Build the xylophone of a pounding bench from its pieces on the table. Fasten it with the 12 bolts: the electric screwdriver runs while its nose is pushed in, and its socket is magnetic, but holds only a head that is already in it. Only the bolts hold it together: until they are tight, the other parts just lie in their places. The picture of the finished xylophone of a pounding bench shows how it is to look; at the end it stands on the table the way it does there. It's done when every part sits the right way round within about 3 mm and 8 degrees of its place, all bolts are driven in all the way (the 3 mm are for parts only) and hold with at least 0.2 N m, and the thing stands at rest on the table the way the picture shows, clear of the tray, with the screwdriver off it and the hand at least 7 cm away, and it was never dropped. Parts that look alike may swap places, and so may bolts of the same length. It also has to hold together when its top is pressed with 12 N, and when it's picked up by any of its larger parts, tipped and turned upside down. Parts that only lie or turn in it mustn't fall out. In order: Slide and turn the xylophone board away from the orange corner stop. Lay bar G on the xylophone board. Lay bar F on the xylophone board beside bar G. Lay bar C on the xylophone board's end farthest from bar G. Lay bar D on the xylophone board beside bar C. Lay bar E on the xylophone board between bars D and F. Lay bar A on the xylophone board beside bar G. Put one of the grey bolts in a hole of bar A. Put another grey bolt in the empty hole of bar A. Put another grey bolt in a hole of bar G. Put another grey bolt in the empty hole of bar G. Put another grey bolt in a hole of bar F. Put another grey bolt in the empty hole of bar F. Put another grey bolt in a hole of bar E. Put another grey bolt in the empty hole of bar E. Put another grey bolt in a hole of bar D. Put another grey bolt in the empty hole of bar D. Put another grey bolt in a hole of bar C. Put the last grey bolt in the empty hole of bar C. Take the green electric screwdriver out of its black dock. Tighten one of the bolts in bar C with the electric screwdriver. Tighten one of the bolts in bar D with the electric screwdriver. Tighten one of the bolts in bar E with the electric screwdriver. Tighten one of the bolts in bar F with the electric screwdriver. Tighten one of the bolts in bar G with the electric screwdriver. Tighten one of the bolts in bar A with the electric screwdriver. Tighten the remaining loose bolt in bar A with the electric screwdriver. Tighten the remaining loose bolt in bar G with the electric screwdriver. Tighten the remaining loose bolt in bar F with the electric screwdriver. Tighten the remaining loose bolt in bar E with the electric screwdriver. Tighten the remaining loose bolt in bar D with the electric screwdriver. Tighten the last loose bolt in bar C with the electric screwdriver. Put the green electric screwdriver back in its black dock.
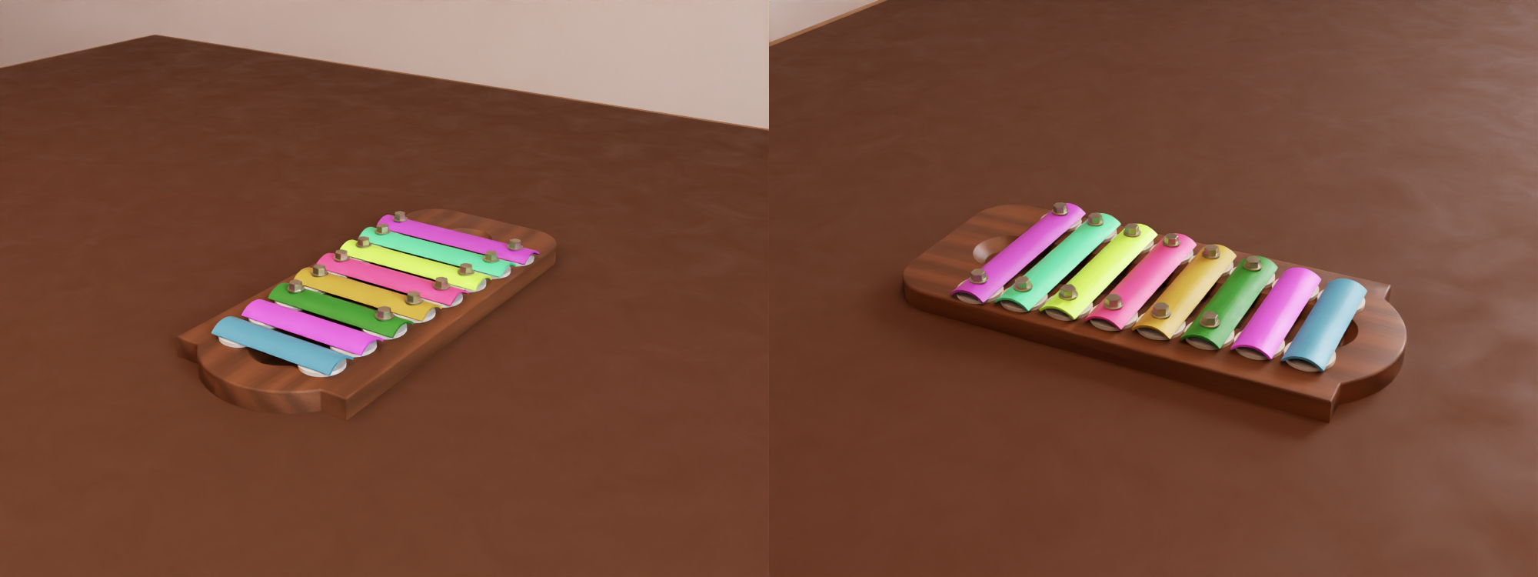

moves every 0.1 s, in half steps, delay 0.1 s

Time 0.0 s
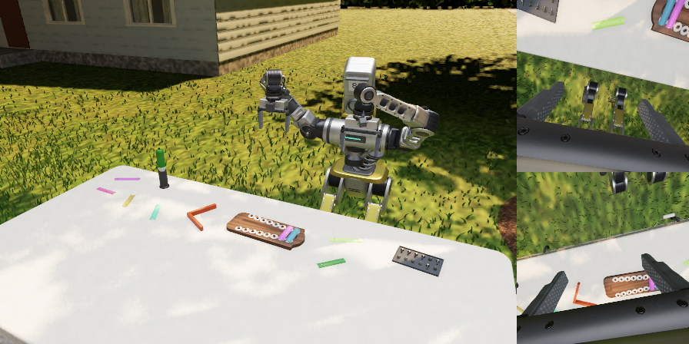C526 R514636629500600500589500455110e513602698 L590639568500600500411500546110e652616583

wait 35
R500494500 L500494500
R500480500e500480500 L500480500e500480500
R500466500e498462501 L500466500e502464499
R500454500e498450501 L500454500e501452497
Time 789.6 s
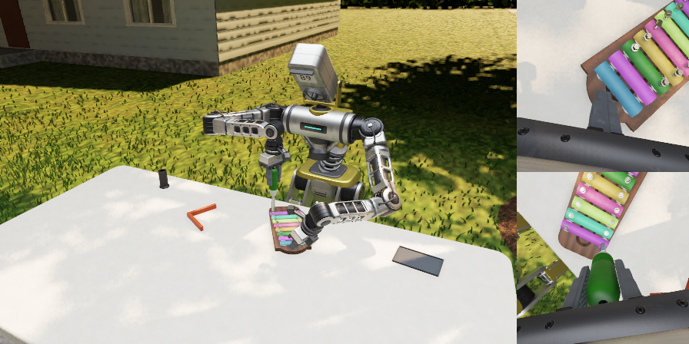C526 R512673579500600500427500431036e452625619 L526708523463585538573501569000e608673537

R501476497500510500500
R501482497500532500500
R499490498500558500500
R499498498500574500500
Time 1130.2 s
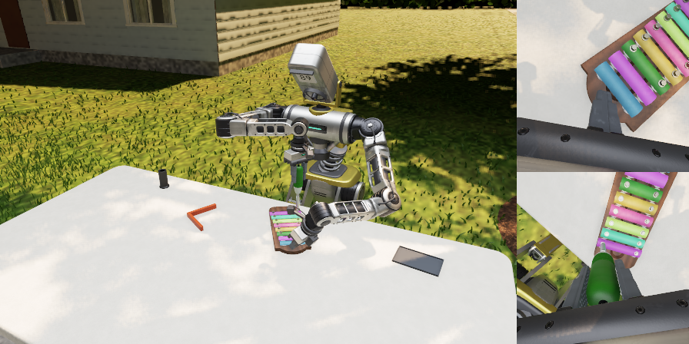C526 R536672580500600500416500446036e468622602 L526708523463585538573501569000e608673537

R500506500
R500504500
R500502500
R500502500
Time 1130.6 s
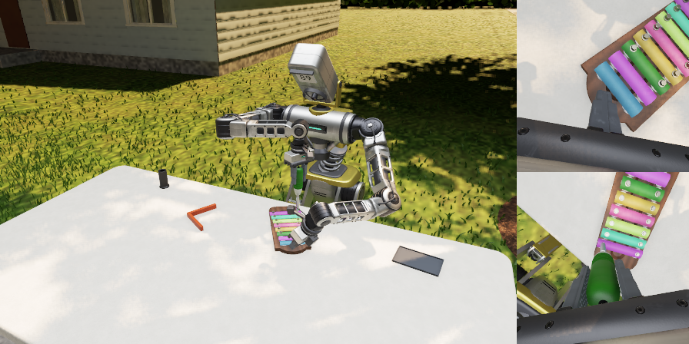C526 R536673580500600500416500446036e468623602 L526708523463585538573501569000e608673537

hold
R500500500
R499500498
R499500498
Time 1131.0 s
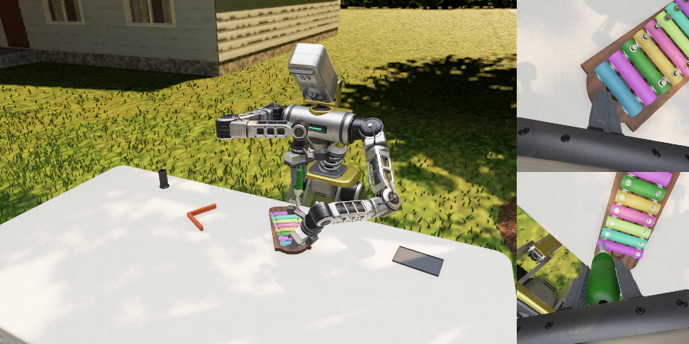C526 R536674580501600500416500446036e467624602 L526708523463585538573501569000e608673537

R500500500
R501500502
hold
hold
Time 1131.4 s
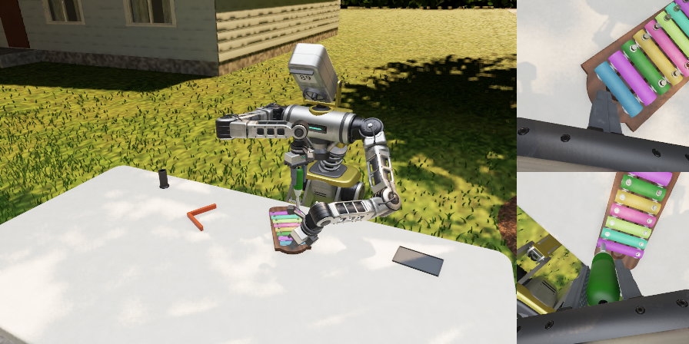C526 R537674581500600500416500446036e468624601 L526708523463585538573501569000e608673537

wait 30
R499500498
hold
R502502499
R502504499
R502506499
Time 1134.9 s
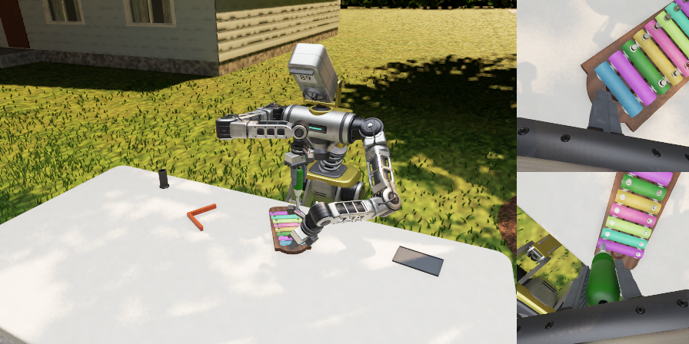C526 R537674580500600500416500446036e468624601 L526708523463585538573501569000e608673537

R500508500
R501510497
R501512497
R502512499
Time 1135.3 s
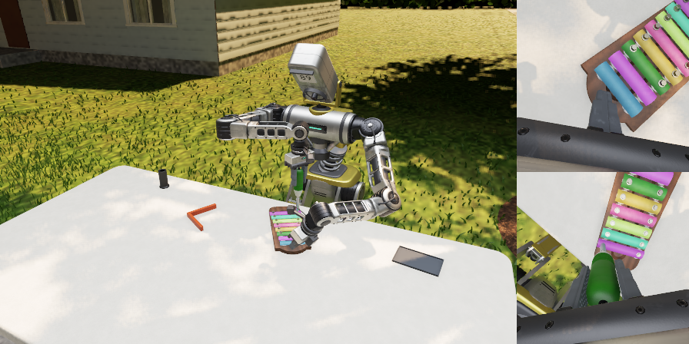C526 R537675580500600500416500446036e468624601 L526708523463585538573501569000e608673537

R500512500
hold
R499514498
hold
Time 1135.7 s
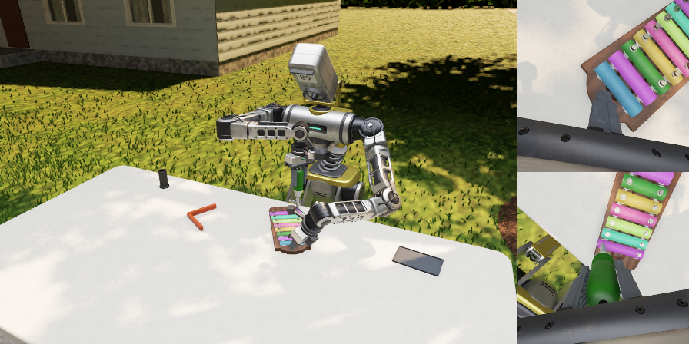C526 R537675580500600500416500446036e468624601 L526708523463585538573501569000e608673537

R501516497
R500516500
R500518500
hold
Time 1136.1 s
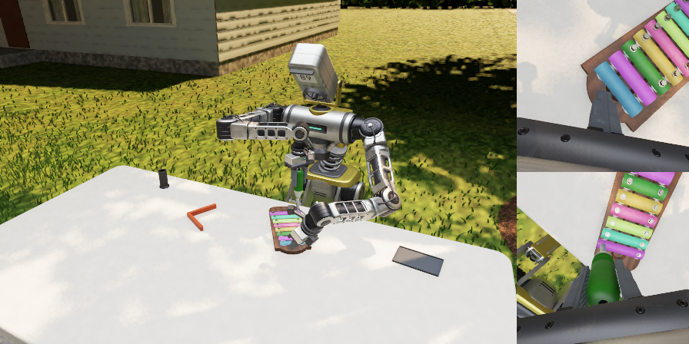C526 R537676581500600500416500446036e468624601 L526708523463585538573501569000e608673537

hold
R502518499
hold
R500520500
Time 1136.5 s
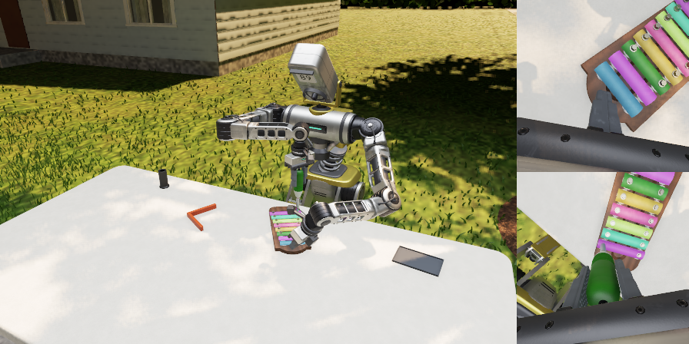C526 R537676580499600500416499446036e468624601 L526708523463585538573501569000e608673537

hold
hold
hold
R499518498
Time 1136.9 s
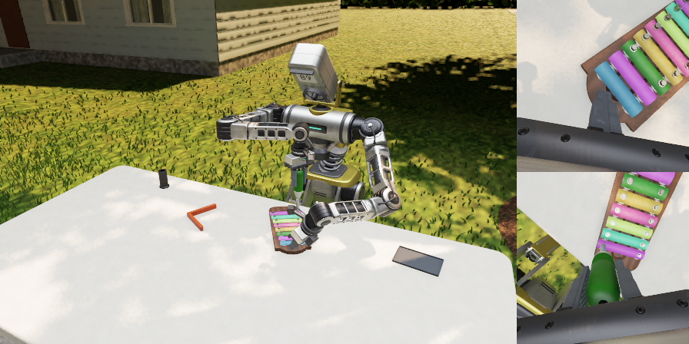C526 R537676581500600500416500446036e468625601 L526708523463585538573501569000e608673537

hold
hold
hold
hold
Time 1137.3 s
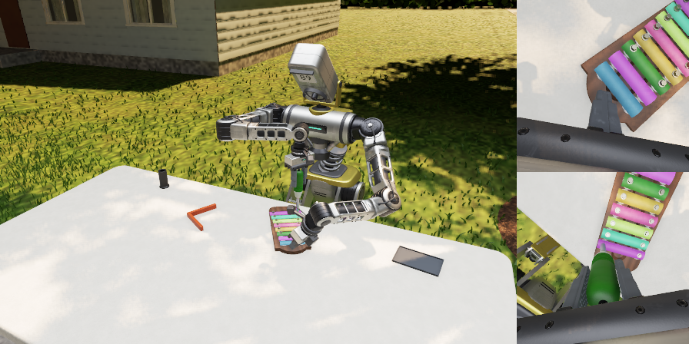C526 R537677580500600500416500446036e468625601 L526708523463585538573501569000e608673537

hold
hold
hold
hold
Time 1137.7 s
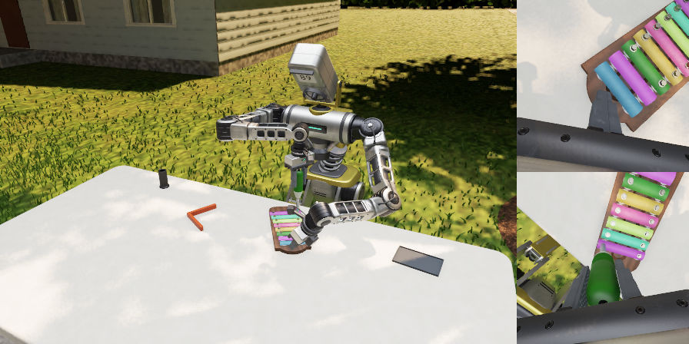C526 R537677581500600500416500446036e468625601 L526708523463585538573501569000e608673537

R500516500500500500500
hold
hold
hold
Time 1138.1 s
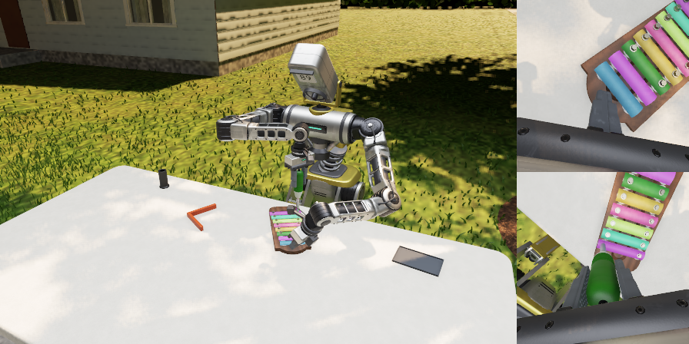C526 R537677581500600500416500446036e468625601 L526708523463585538573501569000e608673537

hold
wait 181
R499512498
R499506498
R499496498
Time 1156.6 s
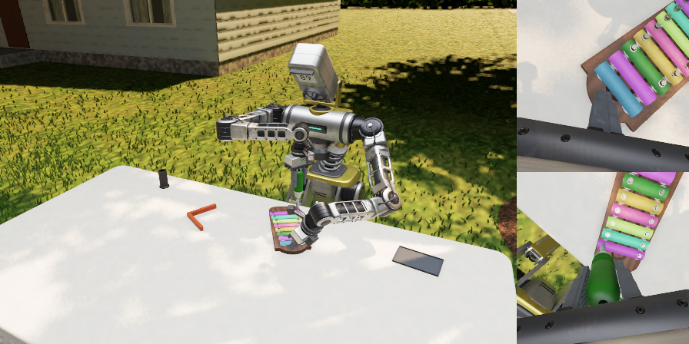C526 R537676580500600500416500446036e468625601 L526708523463585538573501569000e608673537

R497486499
R497478499
R500468500
R502468499
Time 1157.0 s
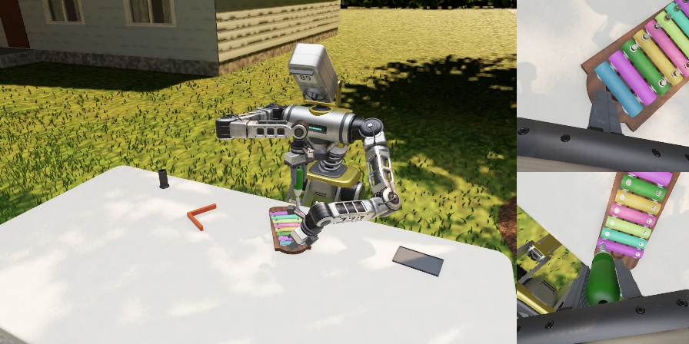C526 R536672581500600500416500446036e468622601 L526708523463585538573501569000e608673537

R502474499
R498476501 L500506500
R491470501500502500500 L501496502
R475468502500510500500 L499480503
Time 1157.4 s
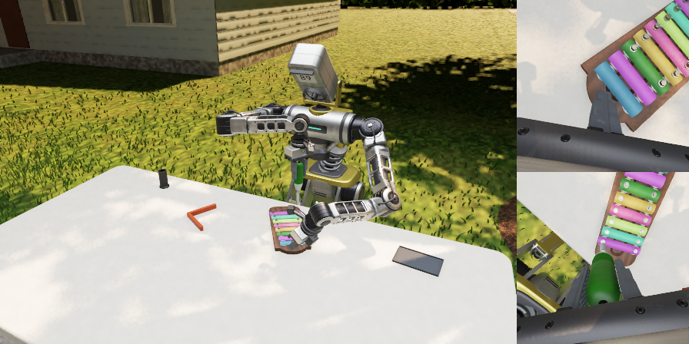C526 R536666581500600500416500446036e468619602 L526708523463585538573500569000e608673537

R449480509500520500500 L501454502
R422492515500530500500 L510442501500500500540
R407494518500536500500 L529446500500500500540
R402490521500540500500 L549452502500500500540
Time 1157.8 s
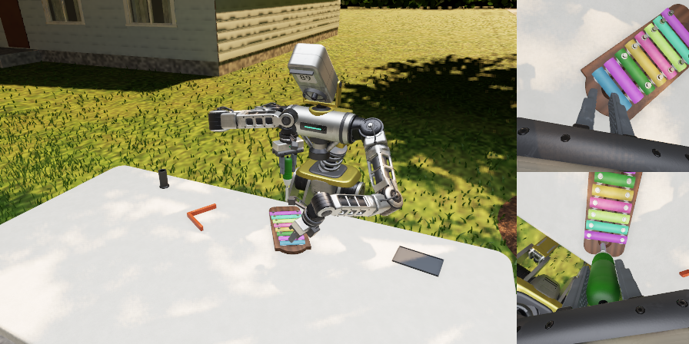C526 R520663583500600500406500465036e456619614 L529697523463585538573501569040e611669535

R402486521500540500500 L566450502502500499522
R403484520501540502500 L576446503
R402486521501540502500 L582444502500502500500
R403488523500540500500 L582444502e574460497
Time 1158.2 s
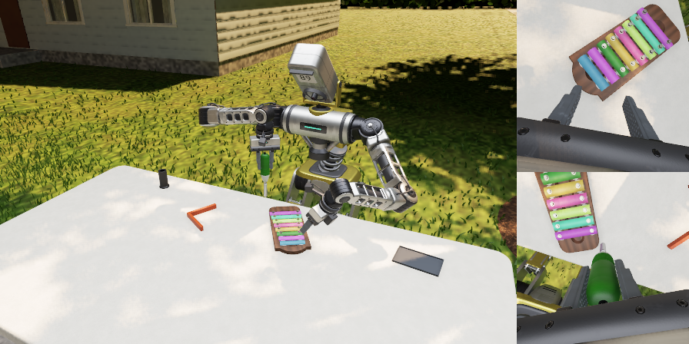C526 R499660588500600500400500496036e445620634 L545685523463585538573501569062e624665534

R403490527500540500500 L575448502
R407490529501540502500e483502587 L561456499e556458502
R410494530501540502500 L538474497
R410496530500540500500 L518488498e521480499
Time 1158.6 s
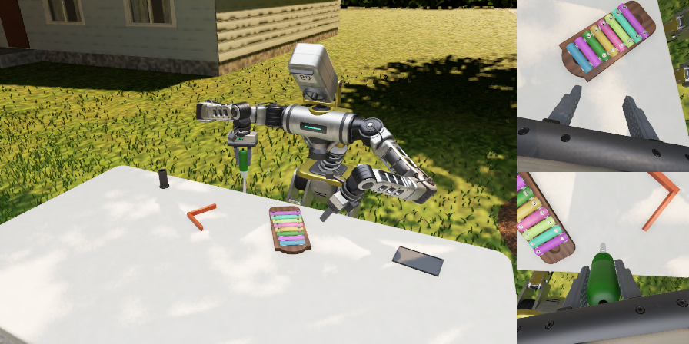C526 R478658594500600500404500526036e441622654 L558676523463585538573501569062e636657534

R407494529500540500500 L507498500
R408486531500540500500
R413484535501540502500
R414486539501540502500 L500500500
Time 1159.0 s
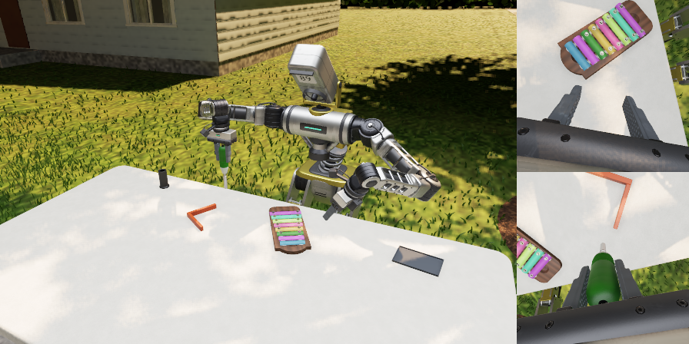C526 R458657602500600500416500555036e442624668 L559675523464585538573500568062e638655534

R415486541500540500500e509500551
R416488543500540500500
R415488546501538502500
R416490547501538502500
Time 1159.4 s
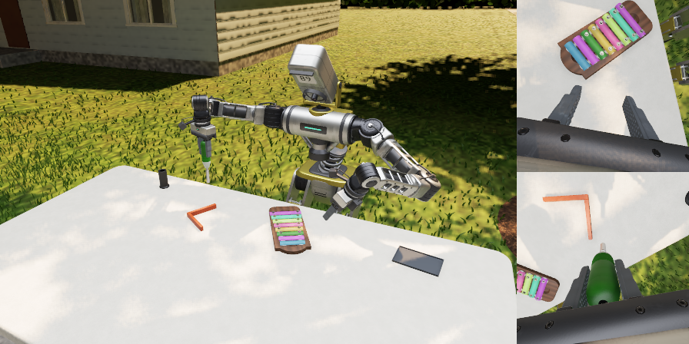C526 R439654611501600500436500577036e444625678 L559675523464585538573500568062e638656534

R415490546500540500500
R416492547500540500500
R417494552501540502500
R419494555499540503500
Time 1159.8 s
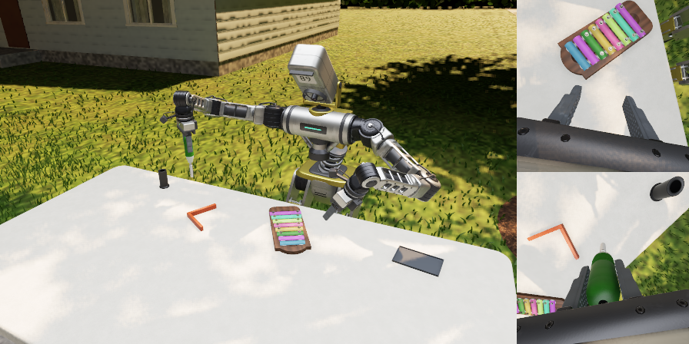C526 R420653622501600500463500593036e445626683 L559675523464585538573500568062e638656534

R422492556501540502500
R424492556500540500500
R427490557500540500500
R429488560501540502500
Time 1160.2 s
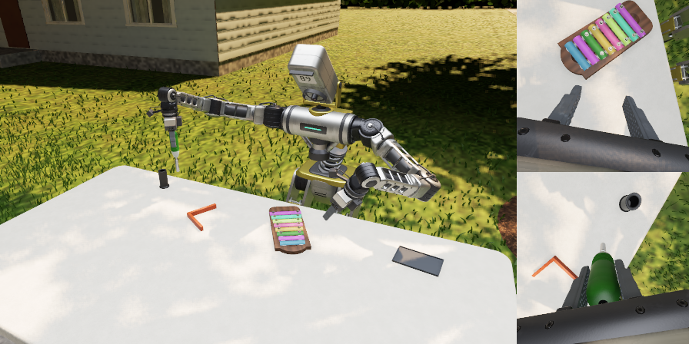C526 R403651635501600499493501600036e446626685 L559675523464585538573500568062e638656534

R429490563501540502500e498488494
R430492562501538502500
R438494555501534502500
R451498542501526502500
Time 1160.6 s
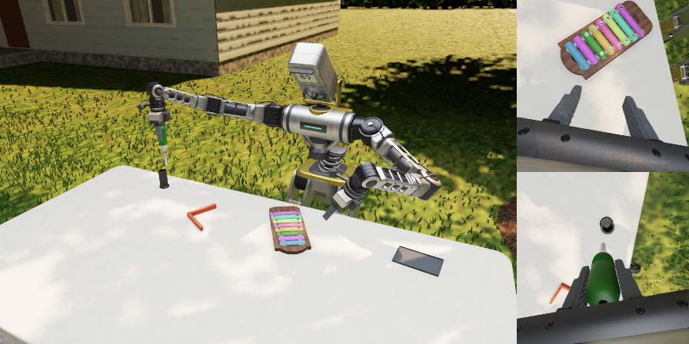C526 R388650649501600500522500597036e445624682 L559675523464585538573500568062e638655534

R470504524501514502500
R487510509501506502500
R496510500
R501506497
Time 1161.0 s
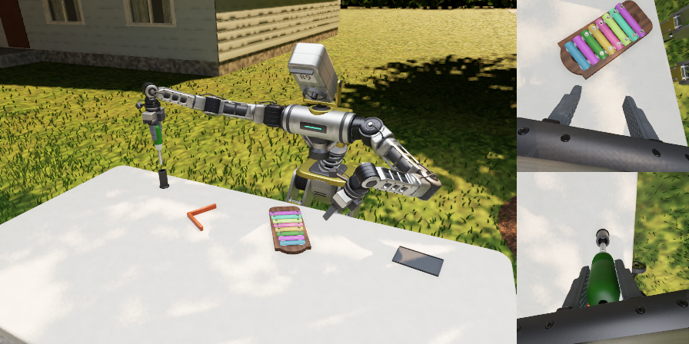C526 R384652653500600500529500596036e444624681 L559675523464585538573500568062e638655534

hold
hold
R500498500
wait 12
R500500500
R500514500
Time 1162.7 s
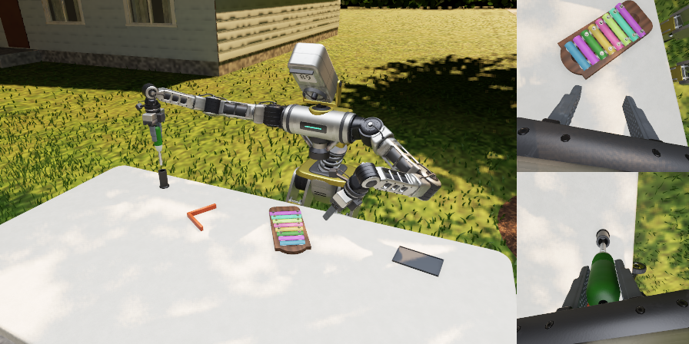C526 R384653652500600500529500596036e444624681 L559675523464585538573500568062e638655534

R500530500
R499544503
R499550503
R501550502498500501500
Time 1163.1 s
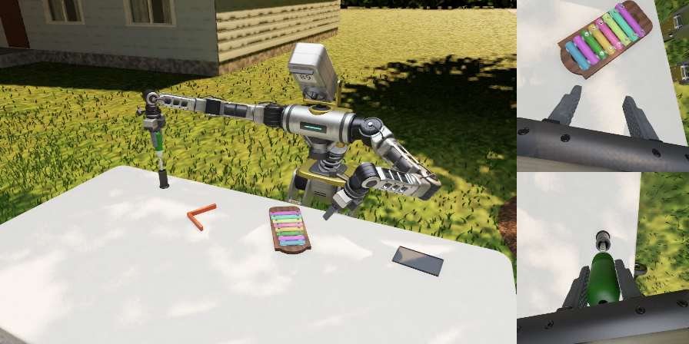C526 R383662652500600500529500596036e445626684 L559675523464585538573500568062e638655534

R503548498
R503544498
R500540500
R498536501
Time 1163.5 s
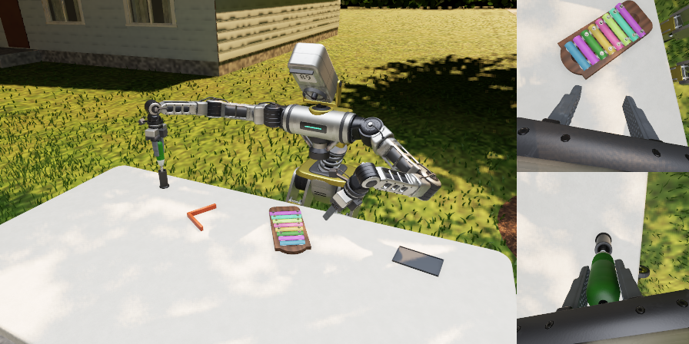C526 R384673652500600500529500596036e446628687 L559675523464585538573500568062e638655534

R499534503
R501528502
R500518500
R500508500
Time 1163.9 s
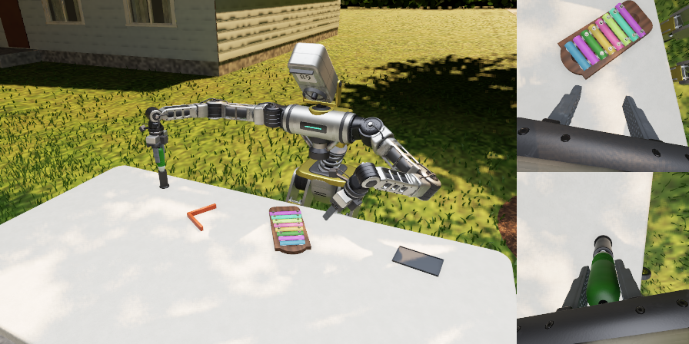C526 R384680653500600500529500596036e447629687 L559675523464585538573500568062e638655534

hold
hold
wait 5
R500500500500500500526
hold
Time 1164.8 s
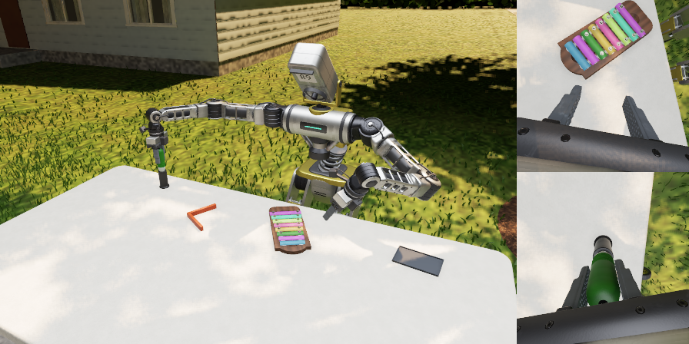C526 R384680652500600499529501596045e447629687 L559675523464585538573500568062e638655534

hold
hold
R500496500
R500486500
R500472500
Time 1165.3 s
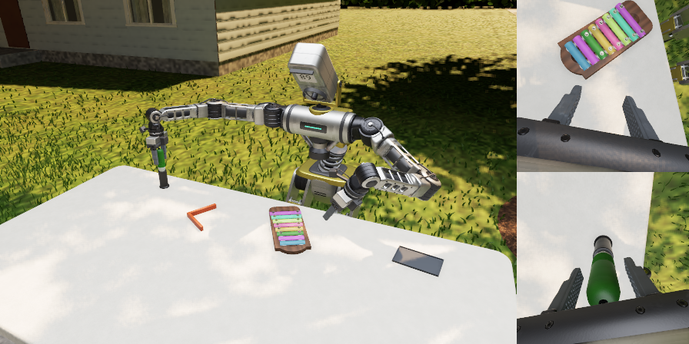C526 R384679653500600500529500596062e447629687 L559675523464585538573500568062e638655534

R498452501
R498434501
R499422498
R501422497
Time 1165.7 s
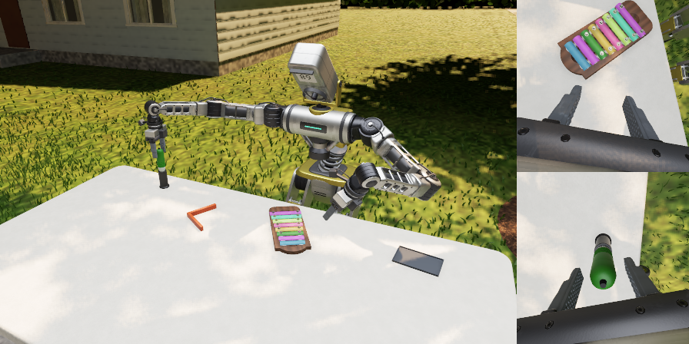C526 R383667653500600499529501596062e446627685 L559675523464585538573500568062e638655534

R500436500
R502452499
R502466499
R500480500
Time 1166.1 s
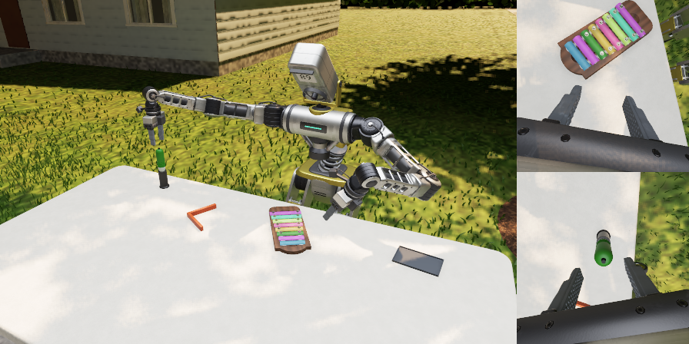C526 R384654652500600499529501596062e444625681 L559675523464585538573500568062e638655534

hold
hold
R500500500
hold
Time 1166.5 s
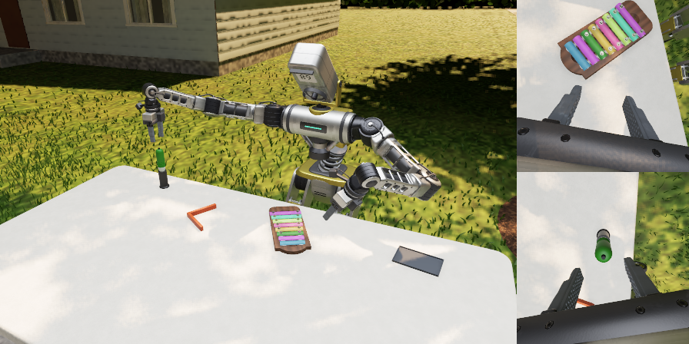C526 R384652652500600500529500596062e444624681 L559675523464585538573500568062e638655534

hold
hold
hold
hold
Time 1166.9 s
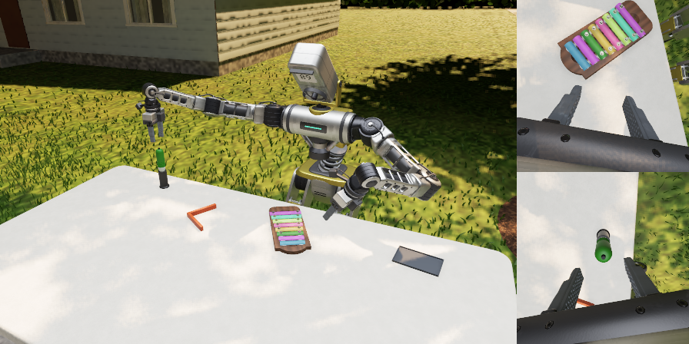C526 R384652652500600500529500596062e444624681 L559675523464585538573500568062e638655534

hold
hold
hold
hold
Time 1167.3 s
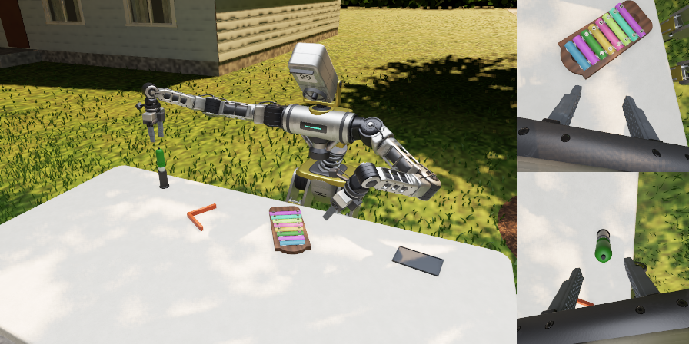C526 R384652652500600500529500596062e444624681 L559675523464585538573500568062e638655534

done
